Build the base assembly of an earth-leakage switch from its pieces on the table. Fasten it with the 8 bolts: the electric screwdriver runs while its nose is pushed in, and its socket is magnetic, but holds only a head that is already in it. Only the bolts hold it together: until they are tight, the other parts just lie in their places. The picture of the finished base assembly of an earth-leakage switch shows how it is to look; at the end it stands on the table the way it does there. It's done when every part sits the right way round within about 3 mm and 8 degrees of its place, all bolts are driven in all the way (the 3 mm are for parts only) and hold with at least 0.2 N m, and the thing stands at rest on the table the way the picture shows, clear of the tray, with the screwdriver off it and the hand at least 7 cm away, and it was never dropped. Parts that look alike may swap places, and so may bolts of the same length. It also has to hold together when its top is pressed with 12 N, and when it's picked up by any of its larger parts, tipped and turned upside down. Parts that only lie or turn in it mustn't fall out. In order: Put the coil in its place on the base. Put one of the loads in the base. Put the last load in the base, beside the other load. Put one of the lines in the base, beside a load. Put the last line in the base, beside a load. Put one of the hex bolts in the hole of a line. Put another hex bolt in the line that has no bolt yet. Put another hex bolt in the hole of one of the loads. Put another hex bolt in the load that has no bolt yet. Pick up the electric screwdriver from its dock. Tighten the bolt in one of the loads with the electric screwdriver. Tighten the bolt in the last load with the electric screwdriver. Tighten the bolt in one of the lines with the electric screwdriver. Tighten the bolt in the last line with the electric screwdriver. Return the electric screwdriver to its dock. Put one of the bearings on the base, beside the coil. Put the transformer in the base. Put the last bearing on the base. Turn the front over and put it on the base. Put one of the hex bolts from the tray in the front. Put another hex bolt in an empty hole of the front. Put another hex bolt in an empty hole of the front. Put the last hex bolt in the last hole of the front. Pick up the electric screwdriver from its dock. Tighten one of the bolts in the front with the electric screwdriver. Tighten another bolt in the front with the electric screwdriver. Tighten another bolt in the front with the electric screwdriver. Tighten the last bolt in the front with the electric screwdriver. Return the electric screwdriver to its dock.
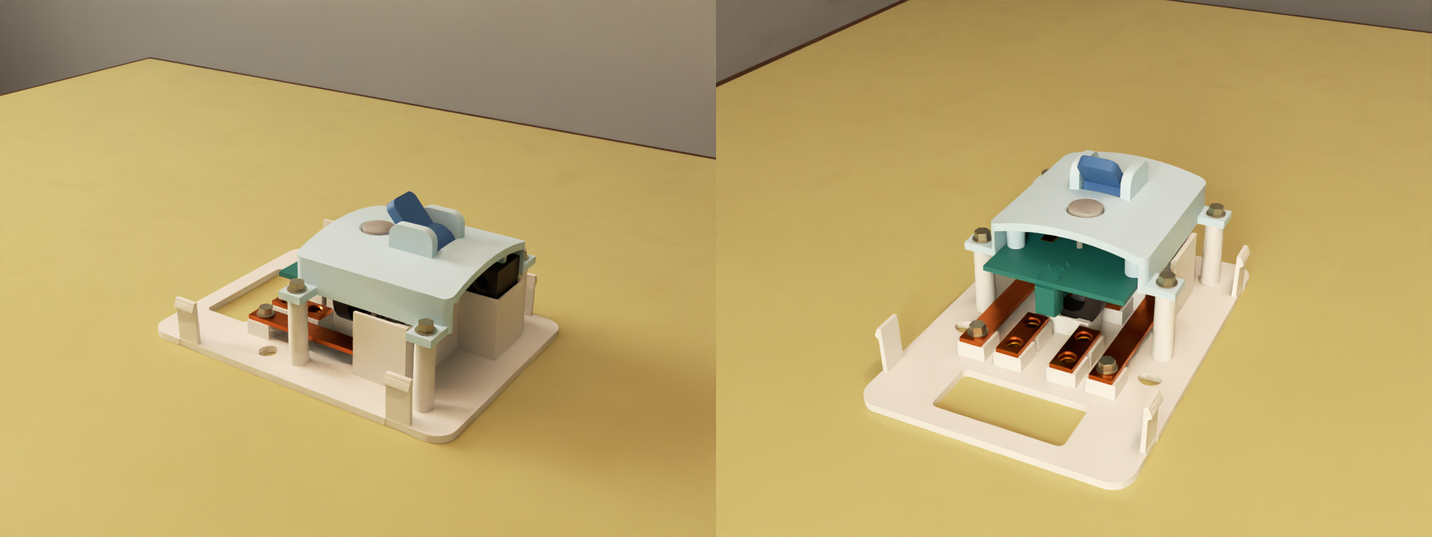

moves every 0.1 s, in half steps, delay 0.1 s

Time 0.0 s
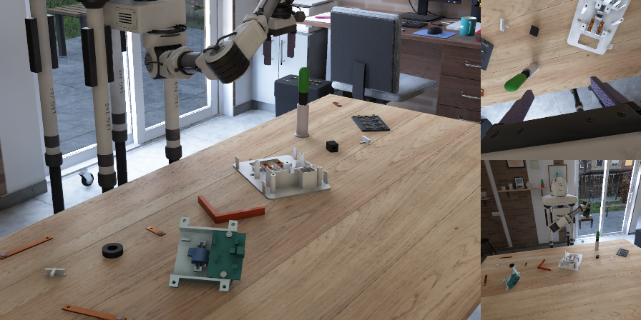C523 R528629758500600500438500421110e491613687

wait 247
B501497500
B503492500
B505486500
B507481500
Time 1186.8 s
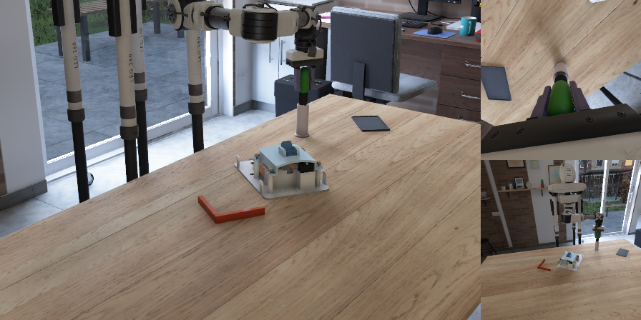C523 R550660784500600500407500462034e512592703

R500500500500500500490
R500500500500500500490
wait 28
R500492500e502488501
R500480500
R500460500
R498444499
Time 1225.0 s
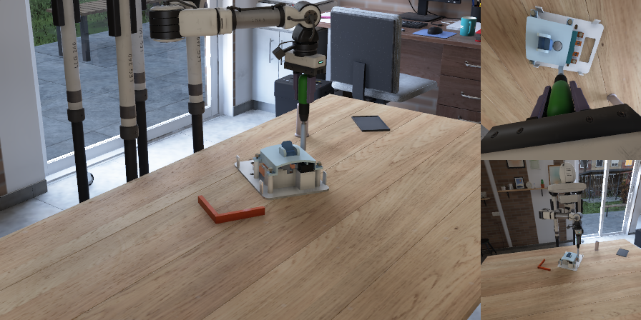C523 R543644704502600500433501574034e453588687

R500510500
hold
R500512500
hold
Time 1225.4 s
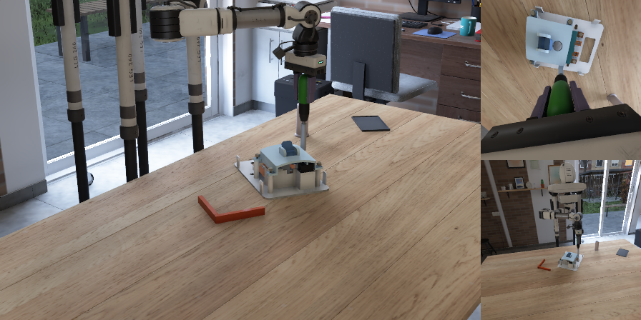C523 R543644704501600500433501574034e453588687

hold
R498514499
hold
R501500498500500500500
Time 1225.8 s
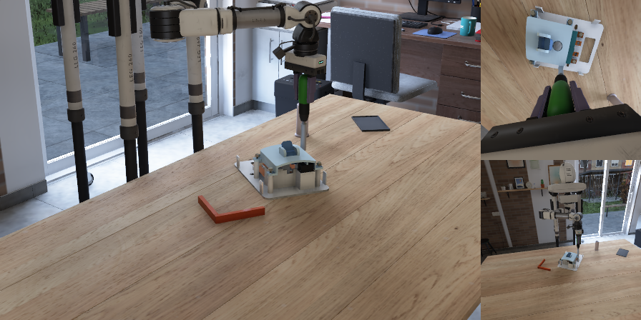C523 R543644704501600500433501574034e453588687

R500496500
R500500500
R500504500499500502500
hold
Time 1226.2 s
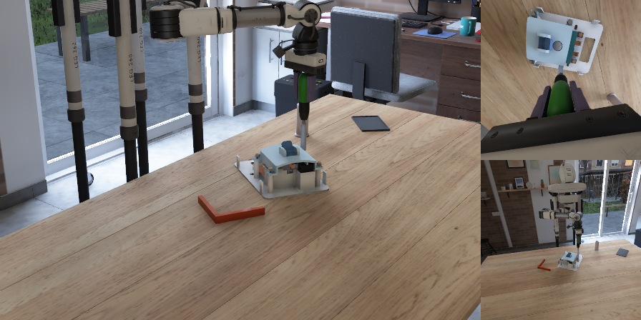C523 R543644704501600500433501574034e453588687

hold
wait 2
R498500499
R498498499
hold
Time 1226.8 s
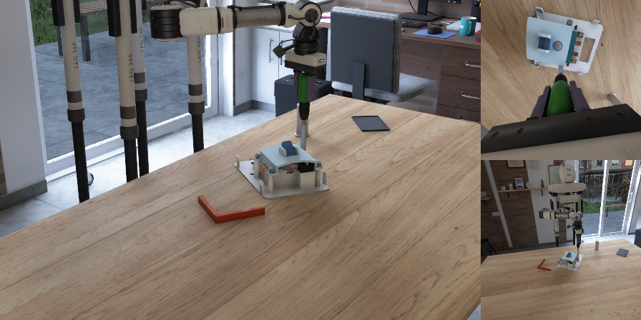C523 R543643704501600500433501574034e453588687

hold
R500502500
R500508500
R500512500
hold
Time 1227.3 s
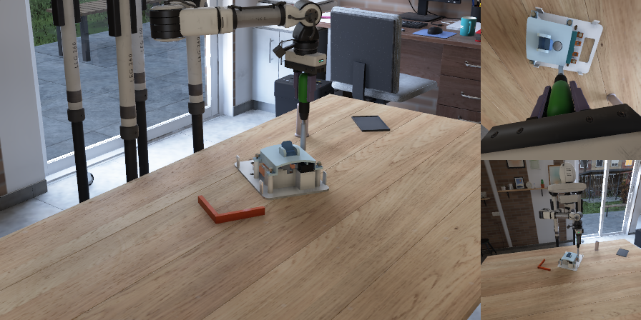C523 R543644704501600500433501574034e453588687

R500508500
hold
R499508502
hold
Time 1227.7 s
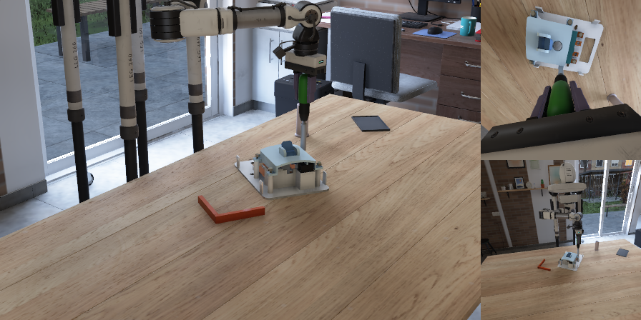C523 R543644704501600500433501574034e454588687

hold
R497508501
R497508498
hold
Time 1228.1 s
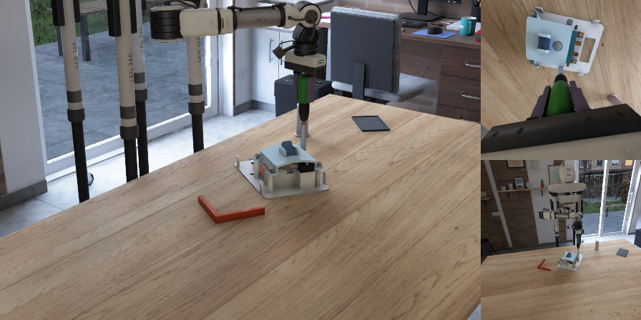C523 R543644705501600499433501574034e453588687

hold
hold
R500508500
hold
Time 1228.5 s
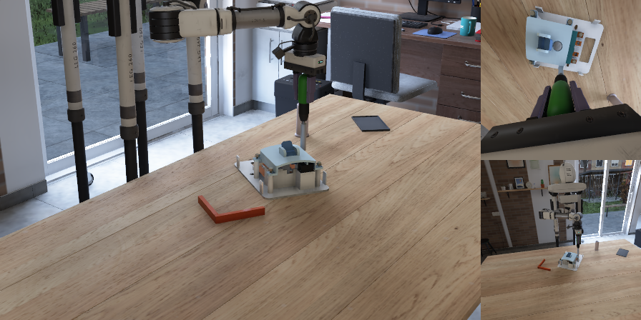C523 R542644704502600500433501574034e453588687

hold
hold
hold
hold
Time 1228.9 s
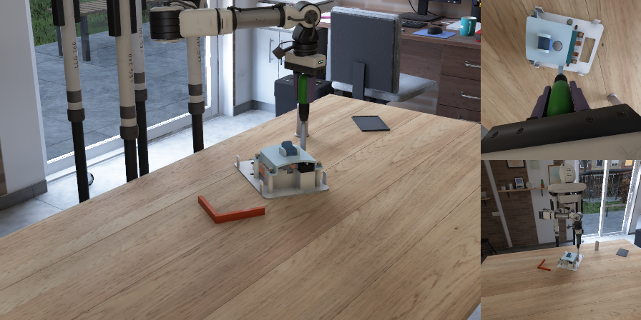C523 R543644705501600500433501574034e453588687

hold
R500502500
R500498500
R500496500
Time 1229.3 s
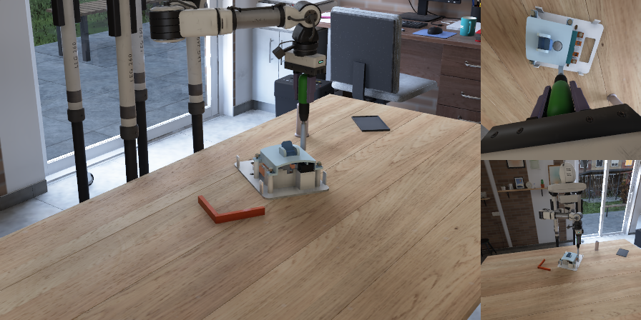C523 R543644705501600500433501574034e453588687

R500496500
hold
R498502499
R499508497
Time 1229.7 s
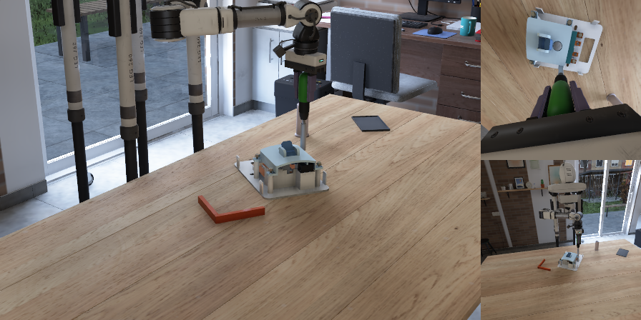C523 R543643704501600500433501574034e454588687

R499512497
R501512498
R503510499
R502508501
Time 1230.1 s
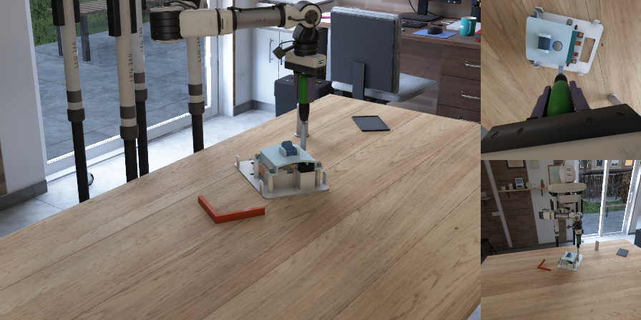C523 R543644704501600500433501574034e453589687

R499508502
hold
R496508502
hold
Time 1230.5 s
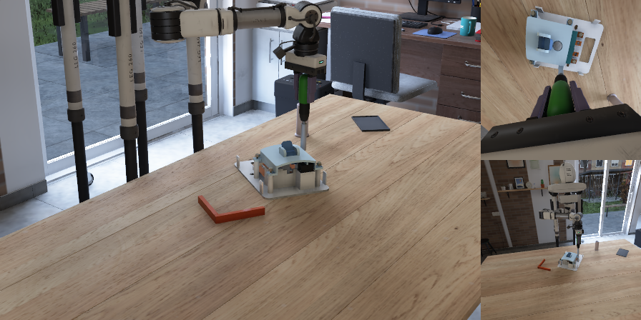C523 R543644705501600500433501574034e454588687

R496508500
R497508498
R498508496
hold
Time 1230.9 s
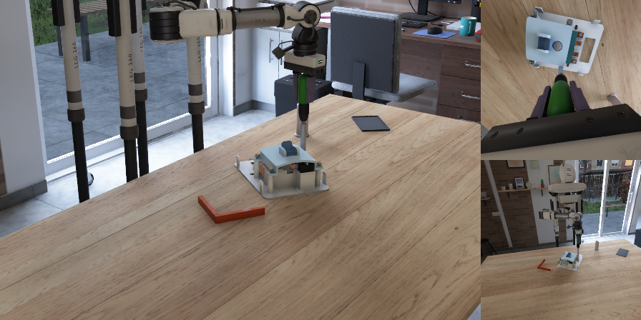C523 R542644705502600499433502574034e453589687

R500510500
hold
hold
hold
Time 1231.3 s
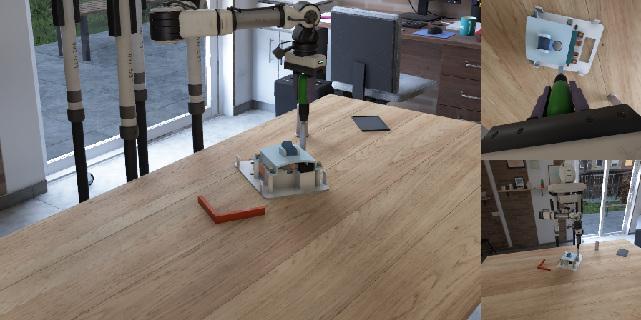C523 R543644705502600500433501574034e453589687

hold
hold
hold
R498508499
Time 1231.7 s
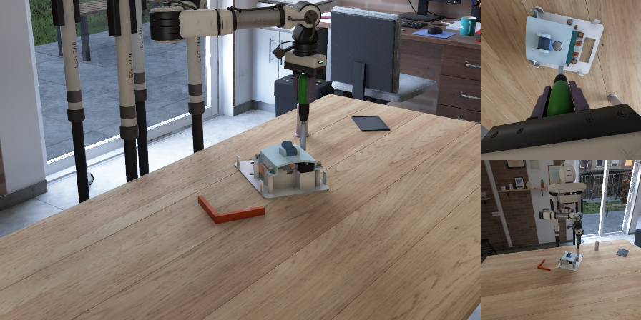C523 R543644705501600500433501574034e453589687

R498502499
R498498499
R498496499
R500496500
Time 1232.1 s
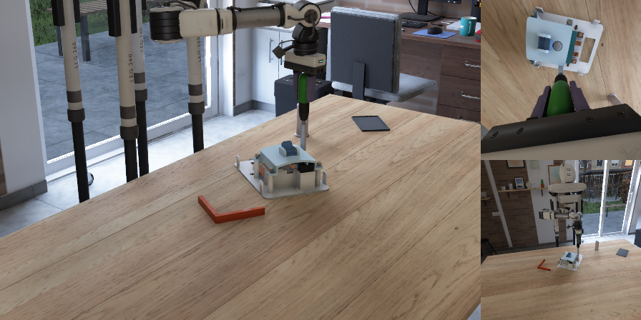C523 R543644704501600500433501574034e453588687

R500498500
R500500500
R499504497
R500508496
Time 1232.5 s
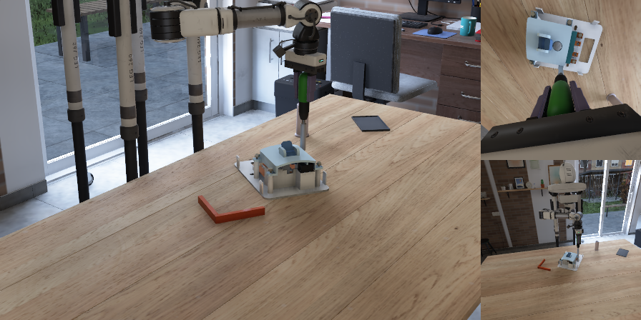C523 R543643704501600500433501574034e453588687

R502512497
R503510499
R502508501e503494499
R501506503
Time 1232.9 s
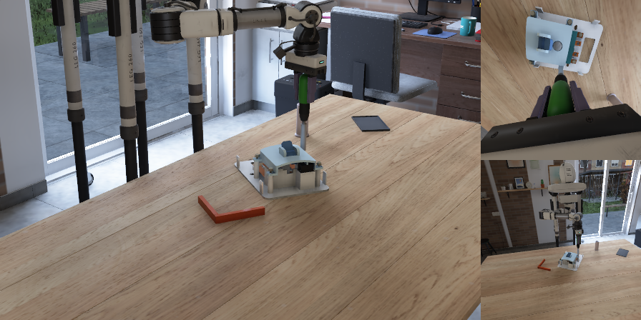C523 R543644704501600500433500574034e454588687

R500506504
R496508502
R495508501
R496508500
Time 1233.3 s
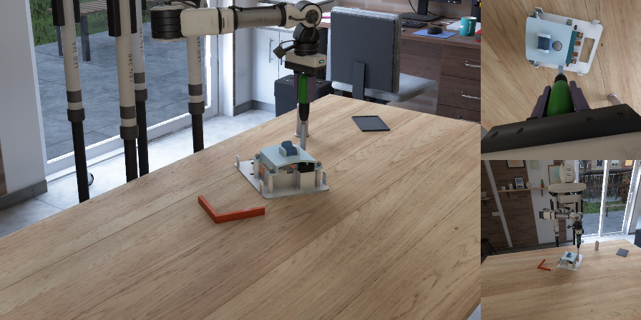C523 R543644705501600500433501574034e454588687

R498506496
R499506495
hold
R501506498
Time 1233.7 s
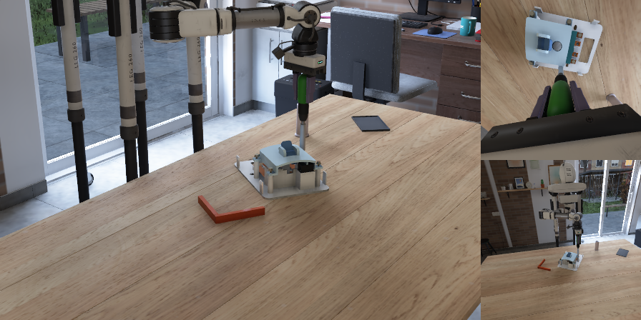C523 R542644705501600501433500574034e453588687

R503506499
hold
hold
hold
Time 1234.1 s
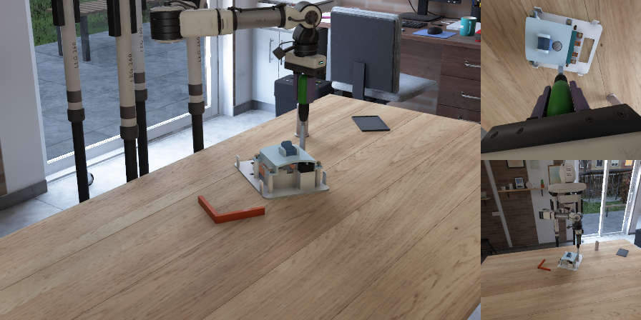C523 R542645705500600501433500574034e454588687

hold
hold
hold
R501508498
R501510498
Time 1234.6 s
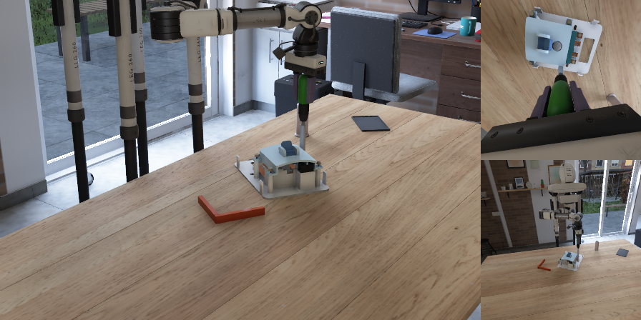C523 R542645705501600501433500574034e454588687

R501510498
hold
hold
R501508498
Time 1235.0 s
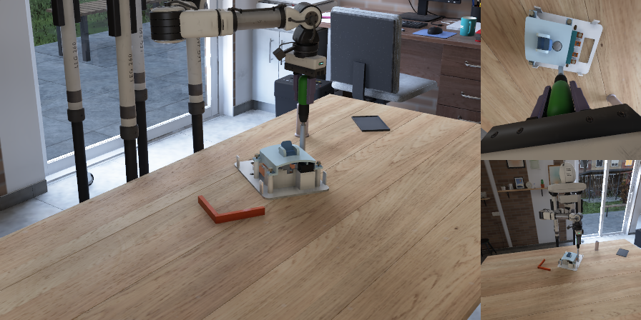C523 R542645705500600501433500574034e454589687

hold
R501510498
hold
hold
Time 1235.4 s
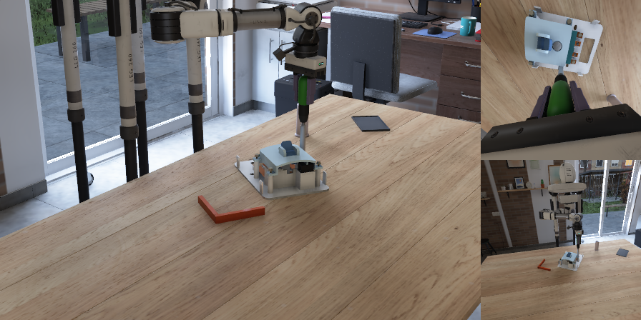C523 R542645705500600501433500574034e454589687

hold
R501508498
hold
R499508497
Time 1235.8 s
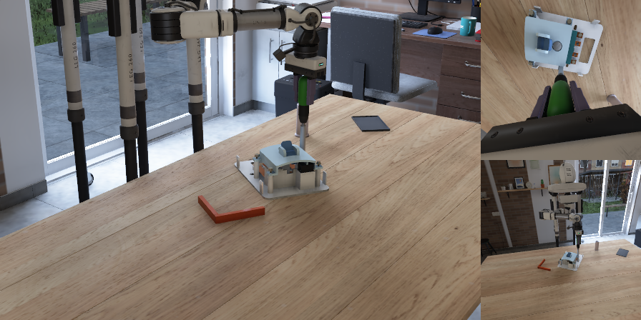C523 R542646705500600501433500574034e454589687

hold
R501508498
hold
R501508498
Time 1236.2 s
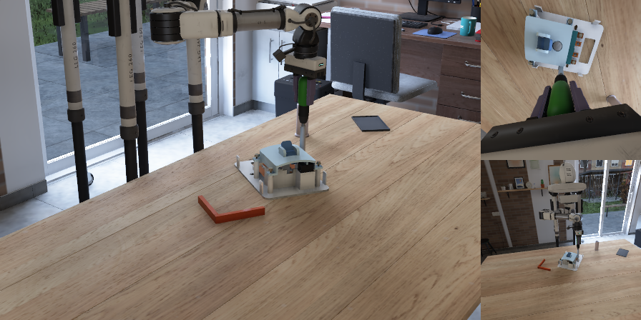C523 R542646705500600500432500573034e454589687

hold
hold
hold
hold
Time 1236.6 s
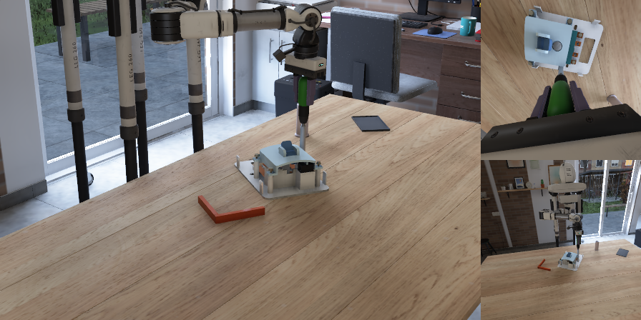C523 R542646705500600500433500574034e454589687

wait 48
R499500497
R501492498
R501484498
R500476500
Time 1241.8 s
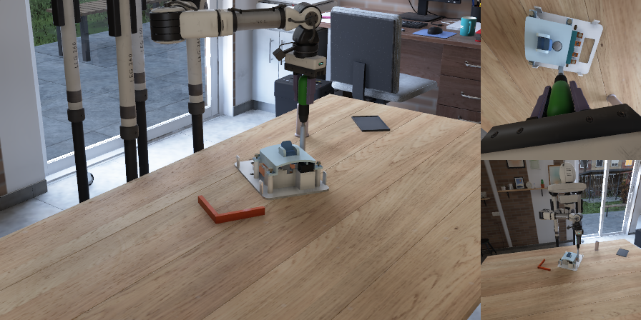C523 R542645705500600501433500574034e454589687

R500460500
R500452500e499472502
R497446498
R491442495
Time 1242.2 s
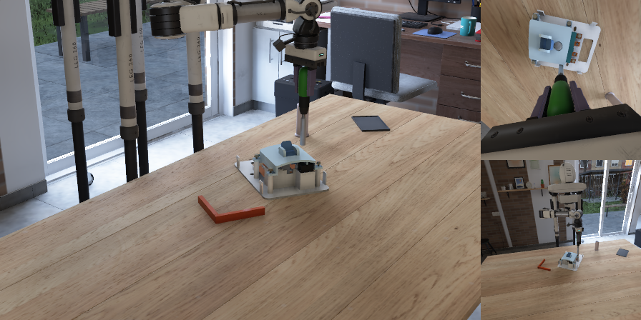C523 R542638704501600500433501574034e454585687

R473452491
R453466482
R430482474e426496513
R413494466
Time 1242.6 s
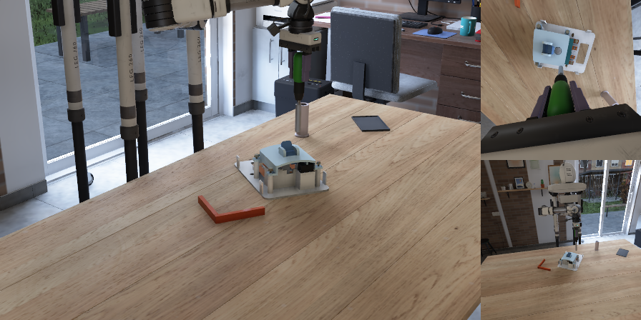C523 R537628702501600500433501574034e448581688

R408500463
R410500464e411512527
R423504470
R440512477
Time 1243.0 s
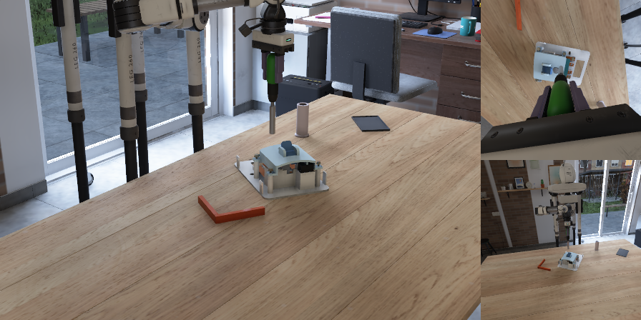C523 R518628695501600500433501574034e428583693

R457520482
R472524489
R485526494e483512506
R492530498
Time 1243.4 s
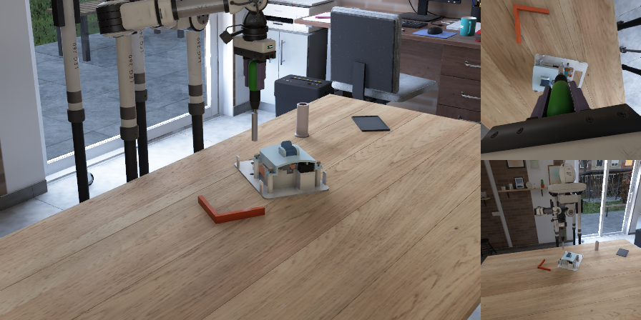C523 R508632691501600500433501574034e418587697

R494528499
R497522501
R500512500
hold
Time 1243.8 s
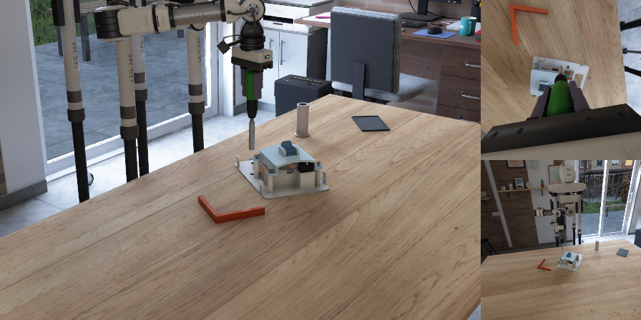C523 R506638690501600500433501574034e417591698

hold
hold
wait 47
R503498502
R506500506
